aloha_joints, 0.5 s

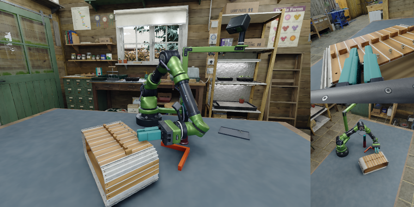R joints -33 51 6 97 -126 124 -74, 449 76 141, 44 -90 0, -90 -44 0, 12. Camera 864 198 366, -95 -17 -26, -18 98 0
[-0.576, 0.890, 0.105, 1.701, -2.206, 2.158, -1.283, 0.13]

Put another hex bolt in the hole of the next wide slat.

[-0.580, 0.870, 0.101, 1.706, -2.202, 2.156, -1.296, 0.13]
